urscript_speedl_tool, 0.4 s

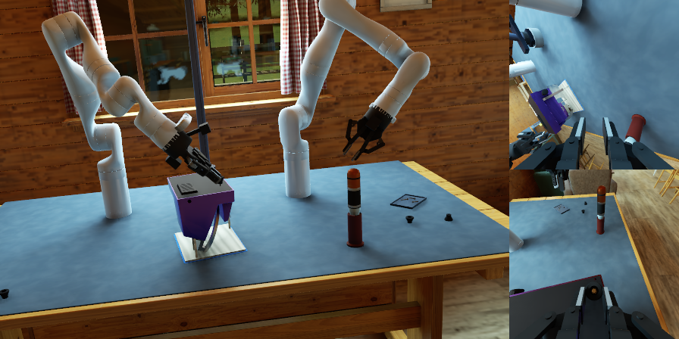R -143 363 1285, 67 74 7, 7 4 -100, 23. L 268 372 1453, -64 76 -8, 74 59 -32, 24. Camera 599, -2 27 96, 100 8 0

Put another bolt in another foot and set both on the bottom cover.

speedl(in_tool([0.000, 0.000, 0.000, 0.00, 0.00, 0.00]), a=5) # right
rq_move(255) # right
speedl(in_tool([0.153, 0.167, -0.026, -0.47, 0.12, -0.64]), a=5) # left
rq_move(168) # left
